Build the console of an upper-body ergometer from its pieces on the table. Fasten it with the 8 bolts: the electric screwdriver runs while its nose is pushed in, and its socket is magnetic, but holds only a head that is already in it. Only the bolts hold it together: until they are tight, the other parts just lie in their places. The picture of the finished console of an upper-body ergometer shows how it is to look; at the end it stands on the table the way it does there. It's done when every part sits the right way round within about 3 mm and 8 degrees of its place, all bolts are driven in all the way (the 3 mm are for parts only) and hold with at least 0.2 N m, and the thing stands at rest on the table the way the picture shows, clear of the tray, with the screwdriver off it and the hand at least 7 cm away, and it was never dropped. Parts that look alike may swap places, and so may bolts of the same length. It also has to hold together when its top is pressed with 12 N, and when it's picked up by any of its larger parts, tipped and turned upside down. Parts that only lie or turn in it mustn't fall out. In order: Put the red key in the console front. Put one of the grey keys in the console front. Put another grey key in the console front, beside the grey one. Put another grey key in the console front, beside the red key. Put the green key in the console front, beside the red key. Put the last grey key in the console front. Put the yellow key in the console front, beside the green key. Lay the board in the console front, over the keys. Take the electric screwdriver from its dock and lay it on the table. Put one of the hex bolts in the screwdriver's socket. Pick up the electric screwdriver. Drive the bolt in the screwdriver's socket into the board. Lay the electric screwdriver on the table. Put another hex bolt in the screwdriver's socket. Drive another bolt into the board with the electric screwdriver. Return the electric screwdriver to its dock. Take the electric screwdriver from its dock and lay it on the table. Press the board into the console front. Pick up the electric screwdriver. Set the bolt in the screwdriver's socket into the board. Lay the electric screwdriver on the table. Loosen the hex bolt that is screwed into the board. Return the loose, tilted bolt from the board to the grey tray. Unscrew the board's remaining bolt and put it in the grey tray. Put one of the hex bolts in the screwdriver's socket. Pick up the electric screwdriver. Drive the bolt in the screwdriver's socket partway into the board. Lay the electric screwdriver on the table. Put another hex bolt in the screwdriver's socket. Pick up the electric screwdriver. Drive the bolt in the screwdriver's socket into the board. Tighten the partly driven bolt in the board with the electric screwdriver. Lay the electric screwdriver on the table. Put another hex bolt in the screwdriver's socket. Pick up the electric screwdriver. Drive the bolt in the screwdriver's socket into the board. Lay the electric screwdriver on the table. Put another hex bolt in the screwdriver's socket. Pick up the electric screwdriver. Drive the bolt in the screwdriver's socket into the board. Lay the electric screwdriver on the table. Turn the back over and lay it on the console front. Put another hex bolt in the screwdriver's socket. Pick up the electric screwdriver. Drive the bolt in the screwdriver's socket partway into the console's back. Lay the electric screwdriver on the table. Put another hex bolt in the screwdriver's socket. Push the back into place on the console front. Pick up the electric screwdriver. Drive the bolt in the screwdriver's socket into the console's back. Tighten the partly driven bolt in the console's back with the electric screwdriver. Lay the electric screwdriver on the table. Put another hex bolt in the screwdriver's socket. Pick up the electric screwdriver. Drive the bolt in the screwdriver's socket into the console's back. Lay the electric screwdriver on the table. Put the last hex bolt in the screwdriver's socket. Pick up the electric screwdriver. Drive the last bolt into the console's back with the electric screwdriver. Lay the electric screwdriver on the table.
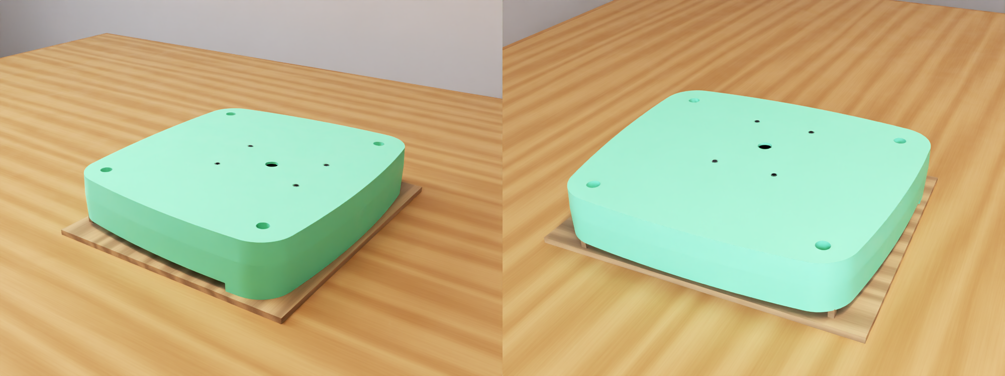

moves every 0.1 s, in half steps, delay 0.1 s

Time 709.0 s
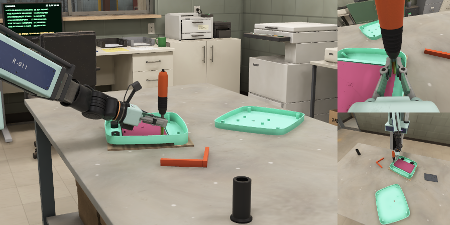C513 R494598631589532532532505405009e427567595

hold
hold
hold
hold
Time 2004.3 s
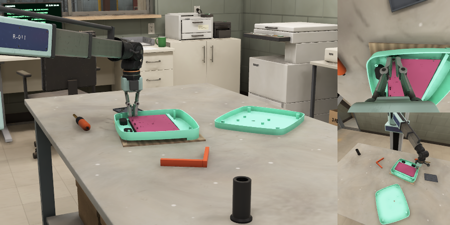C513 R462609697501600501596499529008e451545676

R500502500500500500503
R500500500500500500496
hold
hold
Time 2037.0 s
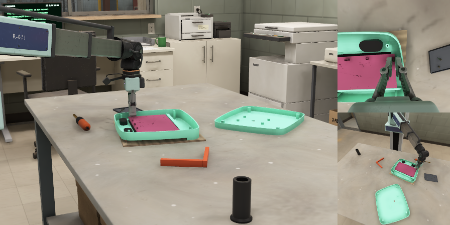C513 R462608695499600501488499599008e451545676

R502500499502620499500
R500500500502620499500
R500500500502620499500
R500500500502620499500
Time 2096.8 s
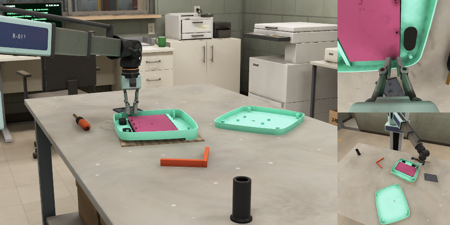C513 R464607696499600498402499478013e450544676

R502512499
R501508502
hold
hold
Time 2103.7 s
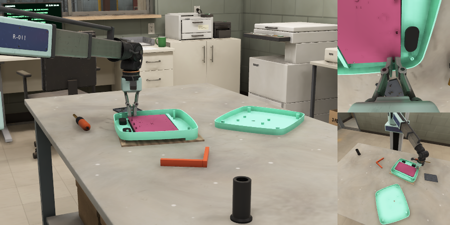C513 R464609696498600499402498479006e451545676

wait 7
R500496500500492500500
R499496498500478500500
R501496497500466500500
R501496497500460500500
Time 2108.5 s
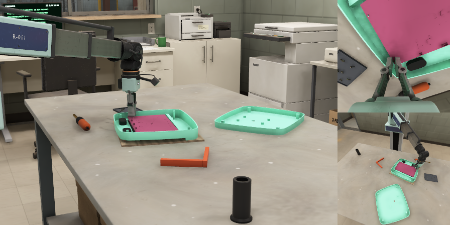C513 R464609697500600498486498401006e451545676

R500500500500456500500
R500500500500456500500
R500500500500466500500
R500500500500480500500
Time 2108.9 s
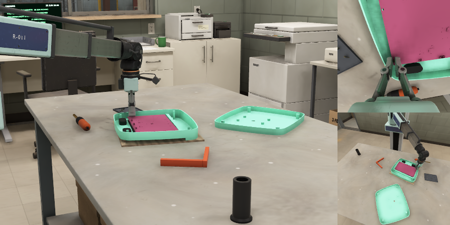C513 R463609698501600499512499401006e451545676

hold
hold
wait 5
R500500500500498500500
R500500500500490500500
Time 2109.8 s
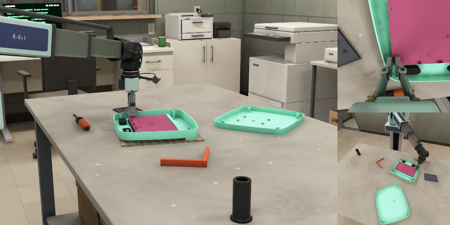C513 R463609698501600499521499402006e451545676

R500498500498480501500
R500498500498472501500
R500500500500468500500
R500500500500468500500
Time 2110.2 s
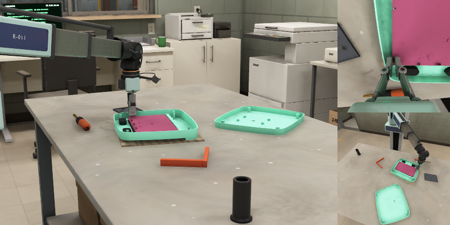C513 R463608698501600499530498405006e451545677

R499500498500468500500
R500500500500468500500
R500500500500470500500
R500500500500478500500
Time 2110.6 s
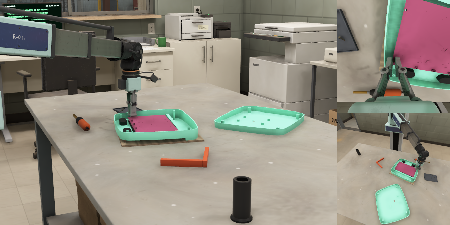C513 R463608698501600499548499412006e451545676

hold
hold
hold
hold
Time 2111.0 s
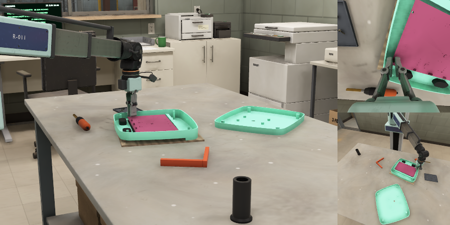C513 R463608698502600499556499417006e451545676

hold
hold
hold
hold
hold
hold
R500498500
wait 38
R500496500
R500494500
R500494500
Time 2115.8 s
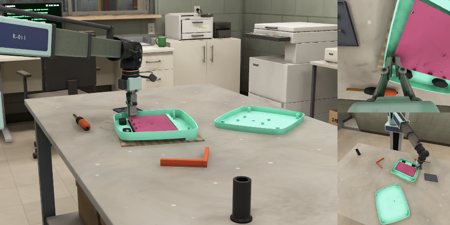C513 R463608698502600499556499417006e451545676

R500494500
R500494500
R500494500
R502494499
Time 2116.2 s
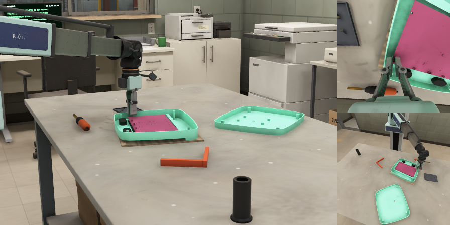C513 R463607698502600499556499417006e451544676

R502494499
hold
hold
hold
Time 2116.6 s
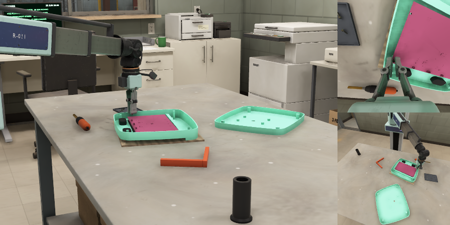C513 R463606698502600499556499417006e451543676

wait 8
R500498500
R500484500
R500468500
R498456501500502500500
R498456507500508500500
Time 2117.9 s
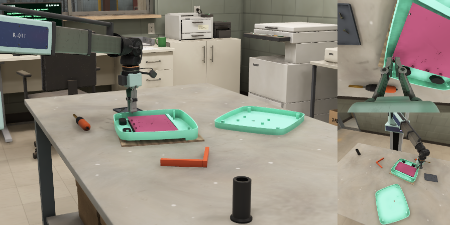C513 R463604698502600499556499417006e451541676

R495472521500522500500
R492492540500538500500
R490510556500552500500
R489518565500562500500
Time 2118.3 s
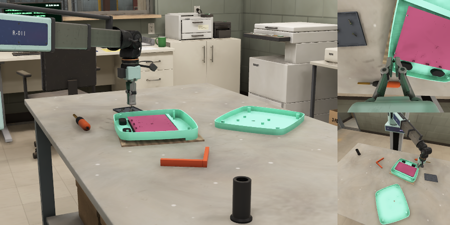C513 R463598700501600499550499413006e450536679

R488524567500566500500
R487524565502566499500
R485522566502566499500
R485520566502566499500
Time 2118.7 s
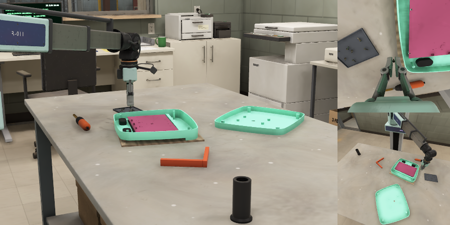C513 R461602712501600498511498401006e449539690

R485520566502566499500
R485524566502566499500
R485524566502566499500
R487524565502566499500
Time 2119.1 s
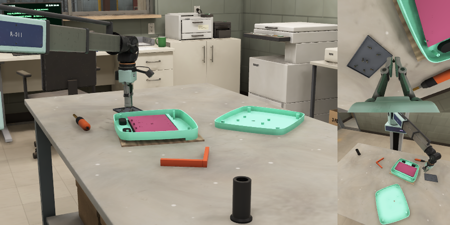C513 R458605723500600498471498404006e447543701

R490522562503564501500
R491520559503558501500
R493516548500546500500
R494510534500534500500
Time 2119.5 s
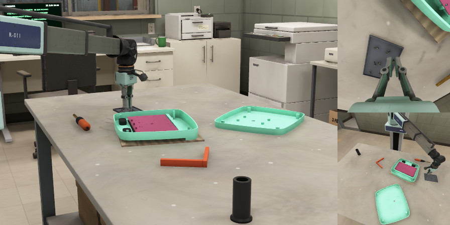C513 R457609733499600499438499422006e446546711

R497506519500520500500
hold
hold
hold
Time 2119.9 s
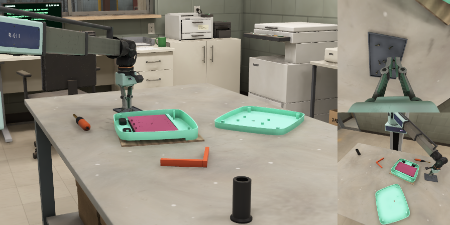C513 R456611737499600498426498432006e445548716

R500500500
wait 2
R500508500
R501516502
R501516502
R500512500
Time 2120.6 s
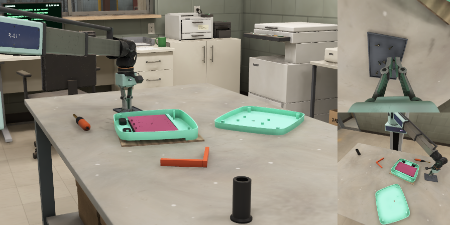C513 R456611737499600499426498433006e445549716

hold
R499504498
R500502500
hold
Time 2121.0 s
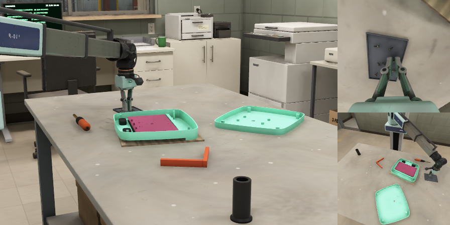C513 R456613738499600499426498433006e445550716

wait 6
R500500500500500500515
R500500500500500500505
hold
hold
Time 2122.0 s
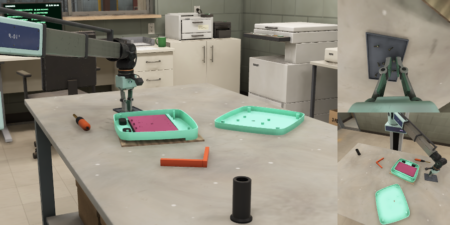C513 R456614738499600499426498433016e445550716

hold
hold
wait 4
R500498500
R500490500
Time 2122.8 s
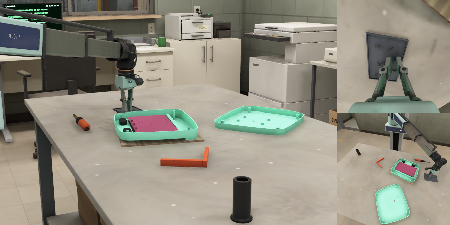C513 R456614738499600499426498433011e445550716

R502482499
R501476497
R501478497
hold
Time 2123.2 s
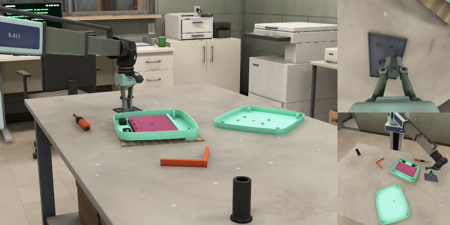C513 R456611737499600499426498433011e445548716

R500492500
hold
hold
hold
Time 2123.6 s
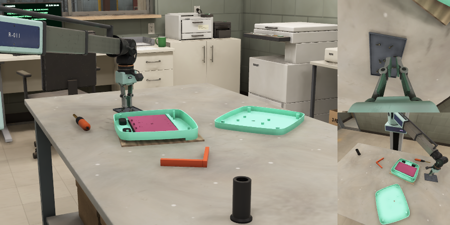C513 R456609737499600499426498433011e445546715

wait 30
R500492500
R501476502
R503466497500510500500
R503468486500526500500
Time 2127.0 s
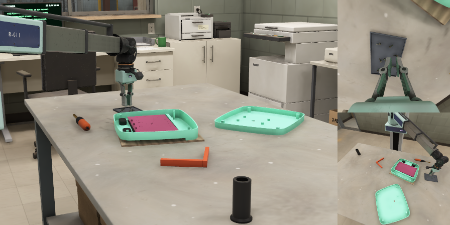C513 R456607737499600499426498433011e445545716

R503478475500544500500
R504488466500558500500
R505494464500566500500
R504498462500570500500
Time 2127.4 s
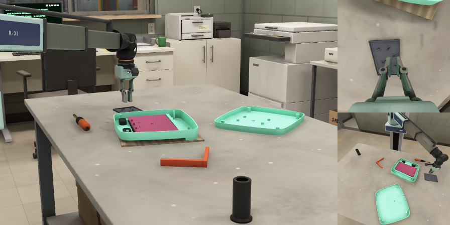C513 R457603733499600499411498455011e446541712

R504498462502570499500
R506500461502570499500
R506500461502572499500
R509500462500572500500
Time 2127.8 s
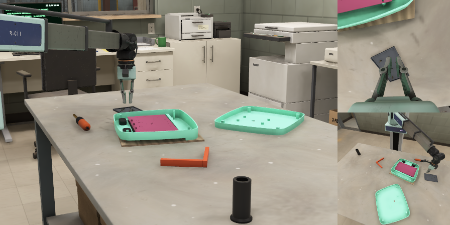C513 R457603726498600500400498495011e446540706

R506500461500572500500
R507500458500572500500
R505500457500572500504
R506500459500572500500
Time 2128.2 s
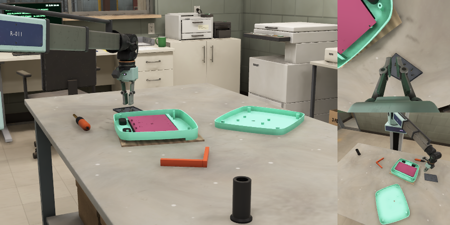C513 R458603718498600500407498538011e447540699

R504500460500570500500
R504502462500570500500
R504500462500572500497
R506500461502572499500
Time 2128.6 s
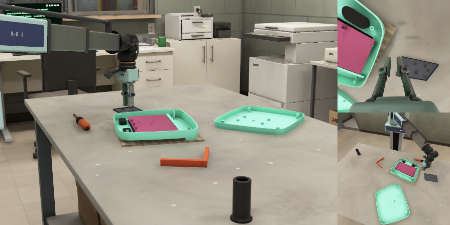C513 R458603711498600501431498573015e447540692

R508500460502572499500
R508500460500572500500
R506502461500572500500
R504500460500572500500
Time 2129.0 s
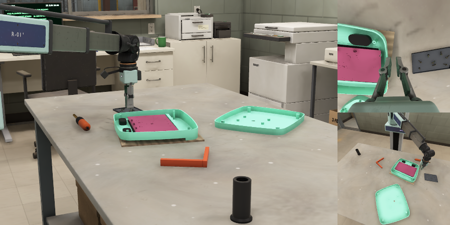C513 R459603704498600501469498595012e448540686

R504500460499570498500
R506498459499570498500
R506500461500572500504
R506500461502572499500
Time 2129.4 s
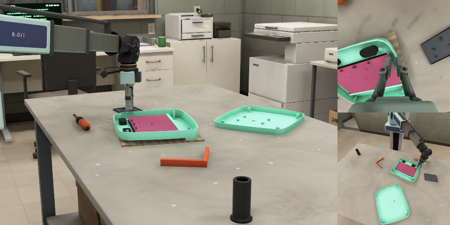C513 R459603698499600501511499599012e448540679

R506500461502572499500
R504500460502572499500
R504500460500572500497
R506502461500572500500
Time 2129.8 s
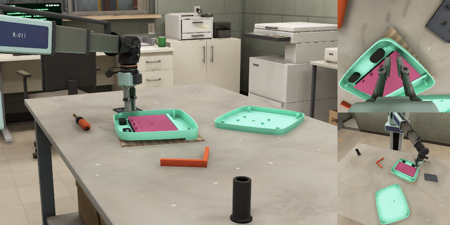C513 R460603692500600502547498588016e449540673

R506502461500570500500
R508500460500570500500
R506500461502570499500
R507500463501568497500
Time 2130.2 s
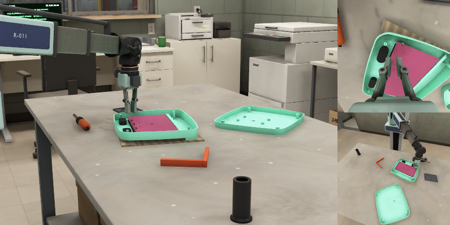C513 R461603685500600501583499556013e450540666

R507500467499560498500
R505500474500546500504
R504500483500530500500
hold
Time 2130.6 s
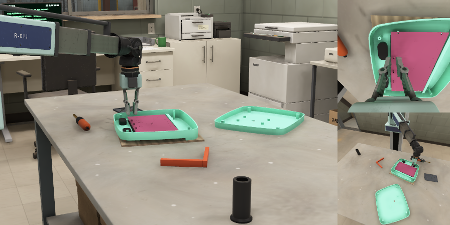C513 R462603680501600501597499526013e450540661

hold
hold
R500500500500500500497
hold
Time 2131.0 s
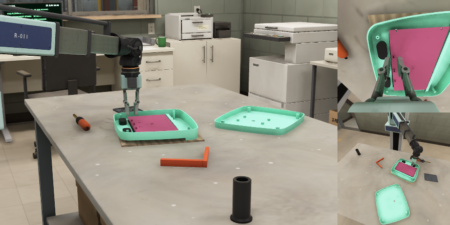C513 R463603680501600501598498522017e451540660

hold
hold
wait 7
R500506500
R500512500
